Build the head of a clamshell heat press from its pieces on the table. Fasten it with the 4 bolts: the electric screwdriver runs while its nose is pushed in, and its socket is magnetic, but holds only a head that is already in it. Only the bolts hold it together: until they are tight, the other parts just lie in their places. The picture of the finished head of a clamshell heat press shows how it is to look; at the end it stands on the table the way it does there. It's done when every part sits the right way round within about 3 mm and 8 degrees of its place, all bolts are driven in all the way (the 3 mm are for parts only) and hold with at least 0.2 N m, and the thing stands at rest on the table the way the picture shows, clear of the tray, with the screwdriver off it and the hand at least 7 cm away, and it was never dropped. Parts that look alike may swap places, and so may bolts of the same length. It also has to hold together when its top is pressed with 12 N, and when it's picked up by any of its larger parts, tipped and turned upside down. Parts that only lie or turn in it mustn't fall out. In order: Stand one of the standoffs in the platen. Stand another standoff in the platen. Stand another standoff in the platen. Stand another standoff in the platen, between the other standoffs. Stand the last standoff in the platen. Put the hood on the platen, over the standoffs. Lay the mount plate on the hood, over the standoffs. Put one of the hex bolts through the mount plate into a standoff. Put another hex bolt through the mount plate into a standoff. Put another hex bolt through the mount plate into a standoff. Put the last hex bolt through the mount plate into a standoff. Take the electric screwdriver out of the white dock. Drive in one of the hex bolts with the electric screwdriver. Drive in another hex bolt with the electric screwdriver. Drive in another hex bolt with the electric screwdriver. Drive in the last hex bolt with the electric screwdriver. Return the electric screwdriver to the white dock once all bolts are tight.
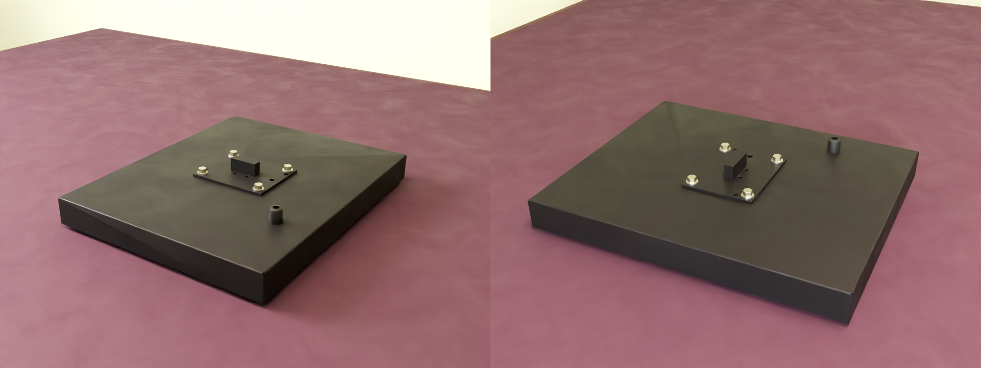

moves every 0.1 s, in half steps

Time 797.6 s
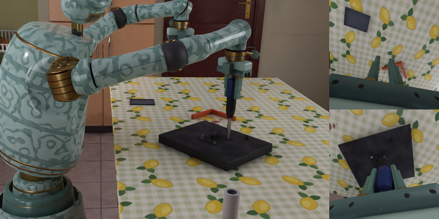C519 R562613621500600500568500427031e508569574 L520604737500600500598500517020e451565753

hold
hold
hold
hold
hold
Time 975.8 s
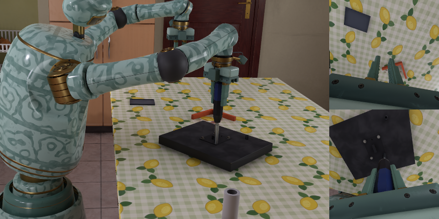C519 R549615608501600500568499427031e507571549 L520604737500600500598500518020e451565752

R500498500
R500488500
R499478498
R498464501
R498456519
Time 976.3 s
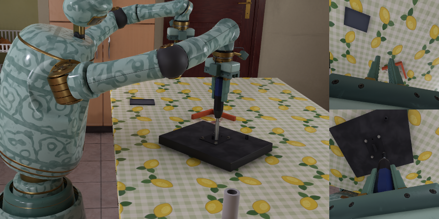C519 R550610608500600500568500427031e506568550 L520604737500600500598500518020e451565752

R497460544
R499474565
R499488579
R498500572
R497506557
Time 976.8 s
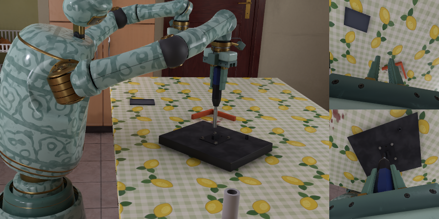C519 R550606626500600499568499427031e507565567 L520604737500600500598500518020e451565752

R497510535
R498512514
R499508503
hold
hold
hold
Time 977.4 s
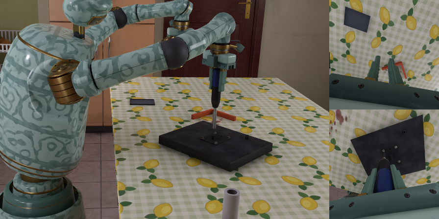C519 R550609629500600500568499427031e508566571 L520604737500600500598500518020e451565752

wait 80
R501500502
R504502504
R505504506
R506502508
R505502506
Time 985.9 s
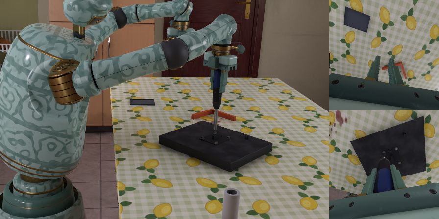C519 R551610631500600500568500427031e508567573 L520604737500600500598500518020e451565752

R500502504
R498504501
R497504499
R497504499
R497504499
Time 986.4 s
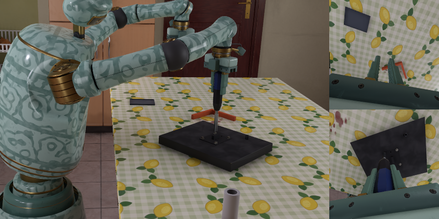C519 R551612631501600500568499427031e508568574 L520604737500600500598500518020e451565752

R497502499
R497502499
R497502499
hold
R500502500
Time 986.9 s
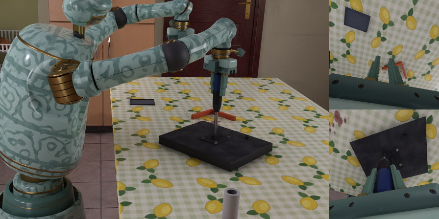C519 R551613631501600500568499427031e508569573 L520604737500600500598500518020e451565752

hold
hold
R499504498
hold
hold
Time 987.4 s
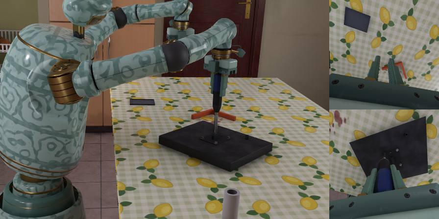C519 R551614631501600500568500427031e509569573 L520604737500600500598500518020e451565752

hold
R500504500
hold
hold
hold
hold
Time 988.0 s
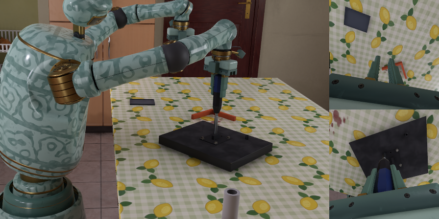C519 R551614631500600499568499427031e509570573 L520604737500600500598500518020e451565752

hold
hold
R498500501
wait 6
R498502501
hold
R498504501
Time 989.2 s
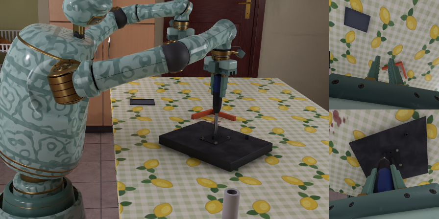C519 R551614631501600499568499427031e509570573 L520604737500600500598500518020e451565752

hold
hold
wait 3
R499504498
hold
hold
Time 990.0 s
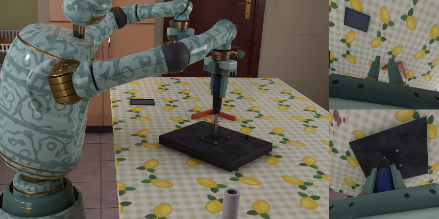C519 R551615631501600500569499427031e509570573 L520604737500600500598500518020e451565752

hold
hold
R500504500
hold
hold
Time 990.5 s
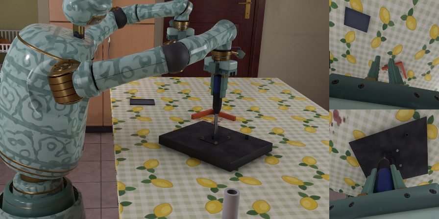C519 R551615631500600499569499428031e509570573 L520604737500600500598500518020e451565752

R498504501
hold
hold
hold
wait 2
R499506498
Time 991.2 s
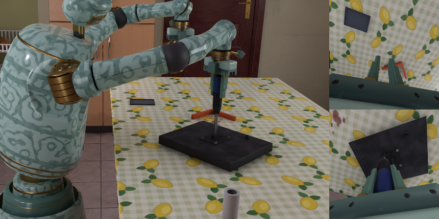C519 R551615631501600499568499427031e509570573 L520604737500600500598500518020e451565752

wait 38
R500506500
hold
hold
hold
hold
hold
hold
hold
hold
hold
hold
hold
hold
hold
hold
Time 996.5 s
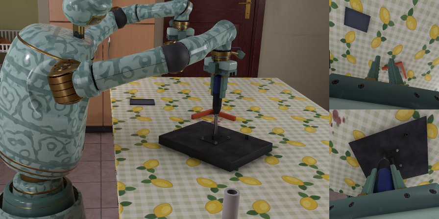C519 R551615631501600499568499427031e509570573 L520604737500600500598500518020e451565752

R498502501
R498494501
R500486500
R500476500
R502462495
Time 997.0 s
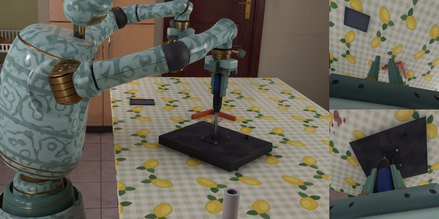C519 R552613631500600499568500427031e508569574 L521604737500600500598500518020e451565752

R507454488
R518462473
R531478458
R534494452
R529504459
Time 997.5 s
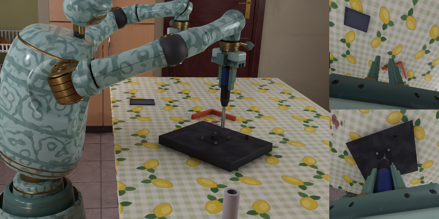C519 R558606623500600500568500427031e507565572 L520604737500600500598500518020e451565752

R518510473
R507510488
R501508497
hold
hold
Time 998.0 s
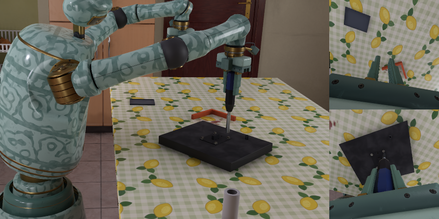C519 R561609619500600500568499427031e508566571 L520604737500600500598500518020e451565752

hold
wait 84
R501500502
R502502504
R503504505
R505504506
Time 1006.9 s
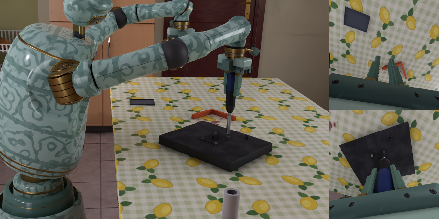C519 R561610620500600500568500427031e508567572 L520604737500600500598500518020e451565752

R504504504
R501504502
R498504501
R497504499
R497504499
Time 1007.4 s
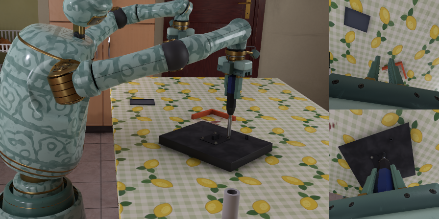C519 R562612621501600500568499427031e508568573 L520604737500600500598500518020e451565752

R497502499
R498502501
R498502501
R497502499
hold
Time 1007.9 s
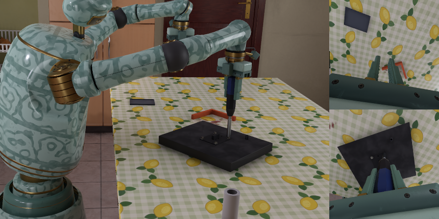C519 R562613621501600500568499427031e509569573 L520604737500600500598500518020e451565752

R499504498
hold
R500504500
hold
R499504498
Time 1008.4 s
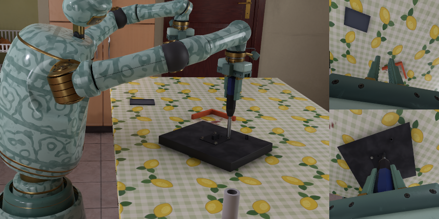C519 R562614621501600500568499427031e509569573 L520604737500600500598500518020e451565752

hold
hold
hold
hold
R500504500
hold
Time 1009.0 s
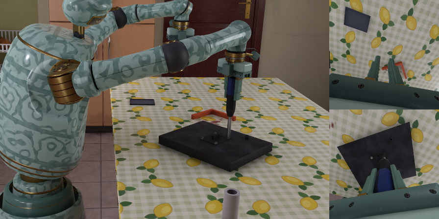C519 R562614621501600500568499427031e509569572 L520604737500600500598500518020e451565752

hold
hold
R499504498
hold
R497500499
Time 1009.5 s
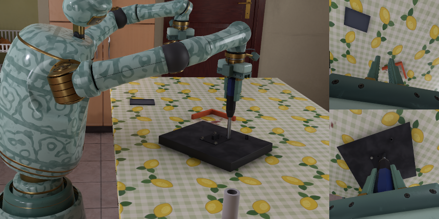C519 R562614621501600500568499427031e509570572 L520604737500600500598500518020e451565752

hold
R498502501
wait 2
R499502498
hold
R499504498
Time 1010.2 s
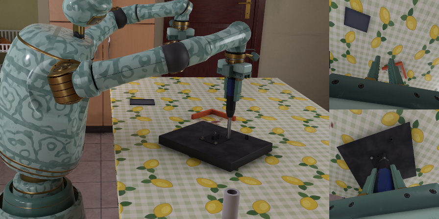C519 R562615621501600500568499427031e509570572 L520604737500600500598500518020e451565752

hold
hold
R498504501
hold
hold
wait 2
